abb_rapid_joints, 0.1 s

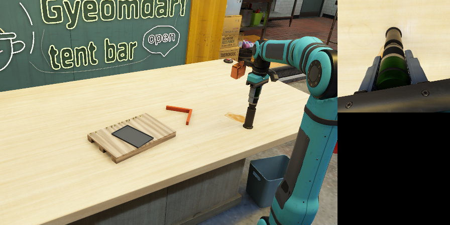R joints 36 -5 111 0 74 -42, 496 -314 147, 1 0 -100, -11 99 0, 38. Base. Camera -257 784 725, 68 -56 -47, -60 -80 7
MoveAbsJ [35.8,-5.0,110.6,0.1,74.1,-42.2], vmax, fine, tool0;
g_MoveTo 37.7;
Set_base [0.0,0.0,0.0];

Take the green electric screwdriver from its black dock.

MoveAbsJ [35.9,-5.4,109.4,0.3,75.8,-42.4], vmax, fine, tool0;
g_MoveTo 21.8;
Set_base [0.0,-0.1,0.0];
